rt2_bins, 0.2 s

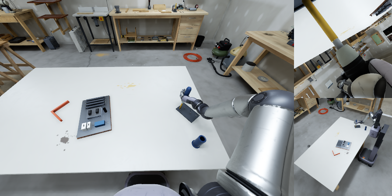R 610 -268 907, 99 -17 -4, 16 97 -16, 0, tips 14 53 99, 17 60 105, 4 33 102, -11 49 102. Base. Head 0 50. Camera 129 -2 1412, 65 0 -76, 0 -100 0

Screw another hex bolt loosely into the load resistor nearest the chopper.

0 126 124 128 128 128 101 255 128 128 128 128 128 128 128 128 128 128 128 128 128 128 128 128 128
